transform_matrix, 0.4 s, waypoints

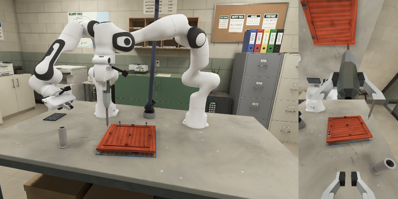R 425 -399 173, 0 84 -54, 100 1 2, 11. L 536 -107 338, 0 0 -100, 98 18 0, 34. Camera 1290 263 494, -95 -20 -25, -21 98 3
right matrix: -0.020 1.000 0.004 0.425 0.538 0.007 0.843 -0.399 0.843 0.019 -0.538 0.173; gripper: 0.011
left matrix: -0.176 0.984 0.002 0.536 0.984 0.176 -0.003 -0.107 -0.003 0.001 -1.000 0.338; gripper: 0.034

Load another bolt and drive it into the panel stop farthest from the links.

right matrix: -0.030 1.000 0.003 0.389 0.741 0.020 0.672 -0.486 0.671 0.022 -0.741 0.142
left matrix: -0.176 0.984 0.003 0.554 0.984 0.176 -0.003 -0.096 -0.004 0.003 -1.000 0.278; gripper: 0.000
